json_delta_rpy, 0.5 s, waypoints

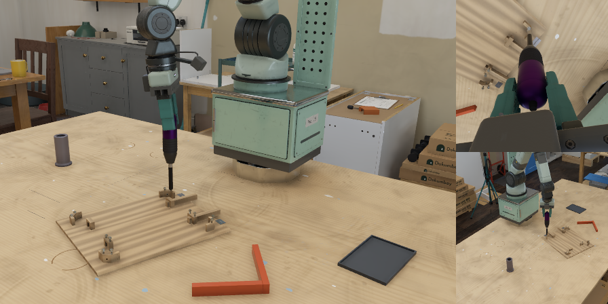R 316 -82 199, -7 10 -99, -86 -51 1, 34. Camera 1094 614 485, -78 -53 -33, -57 82 2

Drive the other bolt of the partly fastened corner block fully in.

{"arm": {"position": {"x": 0.0, "y": 0.1, "z": -2.5}, "rotation": {"roll": -0.1, "pitch": -0.4, "yaw": 0.0}, "grip": 0.00}}
